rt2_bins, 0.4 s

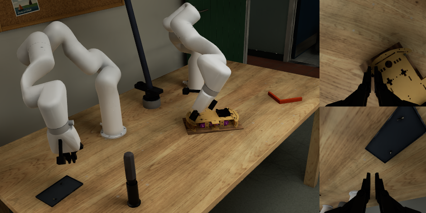R 235 -668 117, -14 20 -97, -69 -72 -5, 10. L 365 -81 86, -46 -15 -88, -31 95 0, 6. Camera 1227 -1187 815, -63 64 -44, 73 68 -6

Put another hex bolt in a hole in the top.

0 105 101 102 126 136 116 226 128 128 128 128 128 128 255
